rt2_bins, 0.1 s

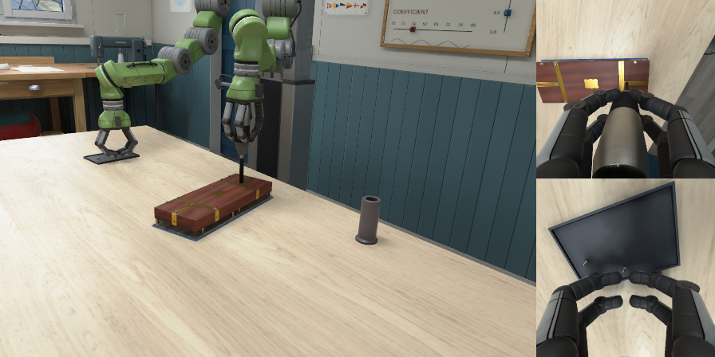R 587 20 17, 0 5 -100, -99 14 1, 8, tips 18 -12 130, 18 12 130, -18 12 130, -18 -12 130. L 456 505 168, 2 -1 -100, -96 -28 -2, 11, tips 19 13 145, 18 -14 145, -18 -12 144, -18 12 144. Base. Camera 1109 1362 423, -62 -72 -32, -76 64 5

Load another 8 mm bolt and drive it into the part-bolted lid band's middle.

0 128 128 128 128 128 128 239 128 128 128 128 128 128 128 128 128 128 128 128 128 128 128 128 128 128 254 128 128 128 128 128 128 128 128 128 128 128 128 128 128 128
